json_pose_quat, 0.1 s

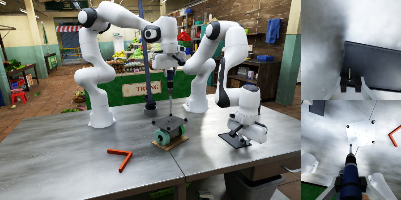R 353 29 357, 1 1 -100, 31 -95 -1, 31. L 587 340 21, 0 0 -100, -98 -21 0, 15. Camera 1300 -319 541, -92 23 -31, 25 97 -5
{"right": {"position": [0.353, 0.029, 0.357], "rotation": [0.005, -0.988, -0.157, -0.006], "gripper": 0.031}, "left": {"position": [0.587, 0.340, 0.021], "rotation": [0.000, 0.777, -0.630, -0.003], "gripper": 0.015}}

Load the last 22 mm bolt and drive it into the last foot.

{"right": {"position": [0.353, 0.029, 0.355], "gripper": 0.000}, "left": {"position": [0.584, 0.339, 0.021]}}
